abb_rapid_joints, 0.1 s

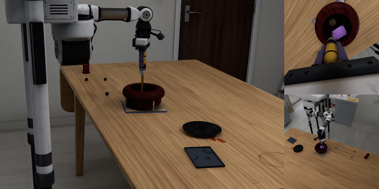R joints -93 101 90 94 79 89 29, 619 382 955, 0 1 -100, -50 -87 -1, 29. Torso joints 626. Base. Camera 17 -1279 1347, 33 90 -29, 94 -33 3
MoveAbsJ [-92.7,101.4,90.2,94.0,78.7,89.3,28.8], vmax, fine, tool0;
g_MoveTo 29.0;
Set_torso [625.8];
Set_base [0.0,0.0,0.0];

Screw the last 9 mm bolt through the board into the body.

MoveAbsJ [-92.7,101.0,90.4,94.0,78.9,88.8,28.9], vmax, fine, tool0;
g_MoveTo 16.9;
Set_base [0.0,0.1,0.0];
